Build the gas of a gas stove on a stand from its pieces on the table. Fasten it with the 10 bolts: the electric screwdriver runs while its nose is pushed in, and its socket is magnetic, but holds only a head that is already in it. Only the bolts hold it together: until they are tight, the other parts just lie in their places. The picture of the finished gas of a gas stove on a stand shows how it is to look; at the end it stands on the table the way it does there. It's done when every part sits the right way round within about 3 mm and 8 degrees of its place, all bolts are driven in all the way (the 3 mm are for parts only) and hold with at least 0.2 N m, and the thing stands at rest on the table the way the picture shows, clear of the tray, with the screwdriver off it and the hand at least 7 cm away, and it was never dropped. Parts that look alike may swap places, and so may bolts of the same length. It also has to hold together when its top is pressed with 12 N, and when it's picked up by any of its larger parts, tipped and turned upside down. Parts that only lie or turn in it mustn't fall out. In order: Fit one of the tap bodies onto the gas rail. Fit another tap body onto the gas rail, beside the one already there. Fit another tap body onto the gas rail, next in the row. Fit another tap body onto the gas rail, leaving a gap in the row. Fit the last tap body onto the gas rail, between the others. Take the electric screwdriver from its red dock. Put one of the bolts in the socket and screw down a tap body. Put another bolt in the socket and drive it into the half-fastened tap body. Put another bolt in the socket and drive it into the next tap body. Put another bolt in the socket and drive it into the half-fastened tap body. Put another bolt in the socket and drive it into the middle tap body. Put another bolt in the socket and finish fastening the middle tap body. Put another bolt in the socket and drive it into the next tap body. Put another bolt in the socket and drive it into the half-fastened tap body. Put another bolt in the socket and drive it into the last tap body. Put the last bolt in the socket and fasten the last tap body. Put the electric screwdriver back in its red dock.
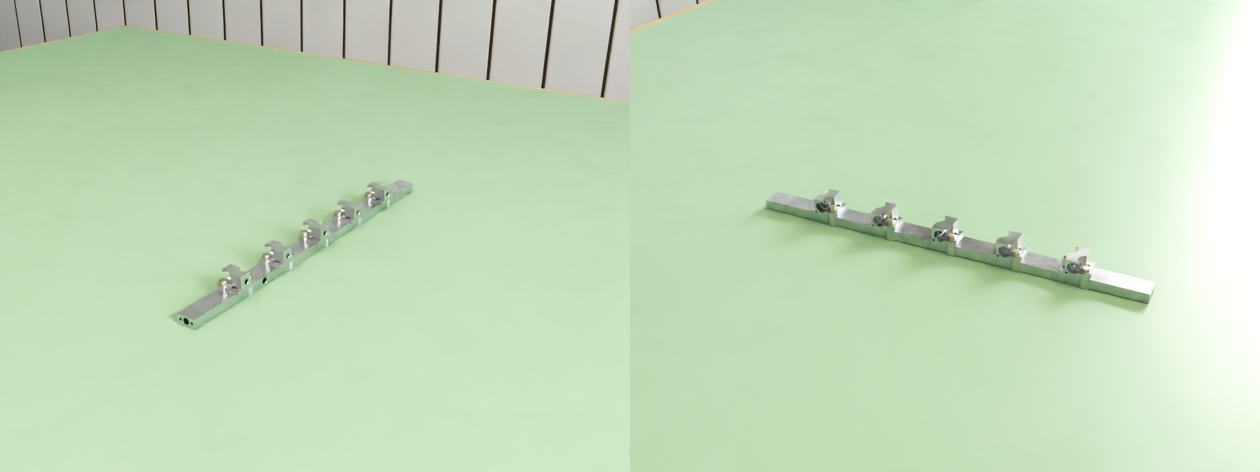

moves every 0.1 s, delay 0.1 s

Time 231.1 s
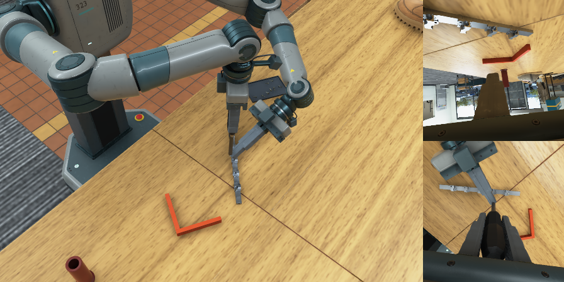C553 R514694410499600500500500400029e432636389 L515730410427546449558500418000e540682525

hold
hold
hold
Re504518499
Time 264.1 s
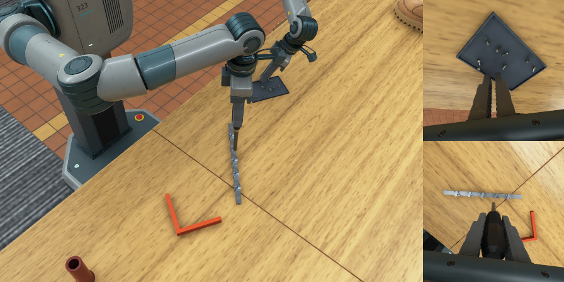C553 R517693413500600499498499400029e435640392 L547750513464593511466498406008e545664583

L496502491487524478500
L496502490488524478500
L496501490490521480500
L497501492492516485500
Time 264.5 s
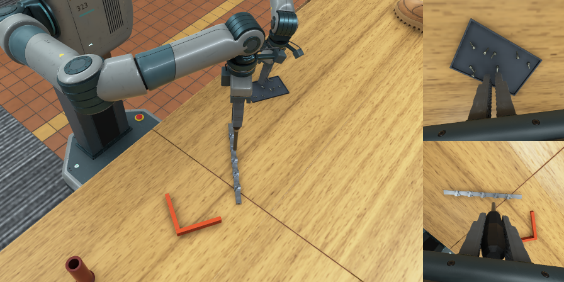C553 R517692413500600499498499400029e435640392 L546751510487599505444497417008e544663588

L497500494495511489500
hold
hold
hold
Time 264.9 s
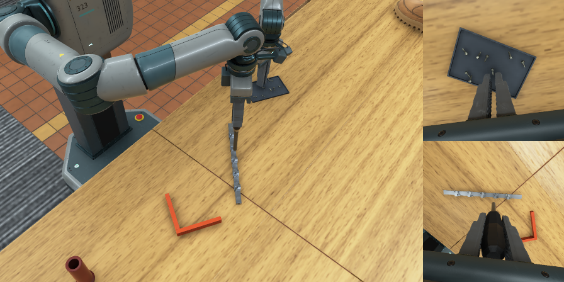C553 R517692413500600499498499400029e435640392 L545751508499600501434500425008e543663591

hold
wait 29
L499499500
L499501500
L500503499
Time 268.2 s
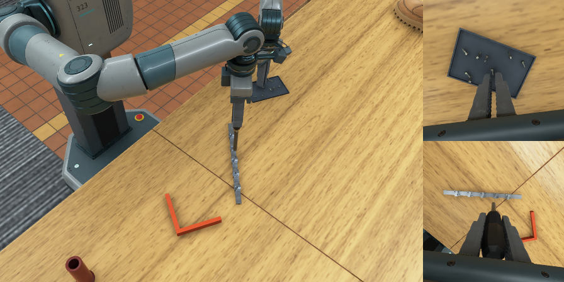C553 R517692413500600499498499400029e435640392 L546751508500600500434500425008e543663591

L499506499500499500500
L499507499
L499507499
L499505499500499500500
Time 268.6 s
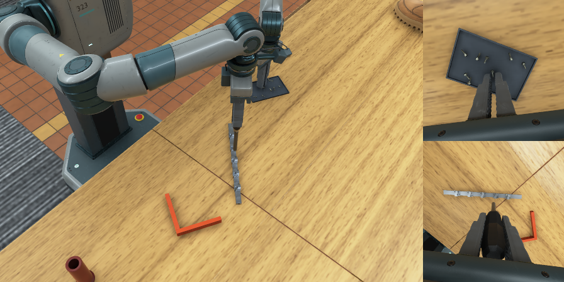C553 R517692413500600499498499400029e435640392 L546753508500600500435500424008e543664590

hold
hold
hold
L499499500500500500492
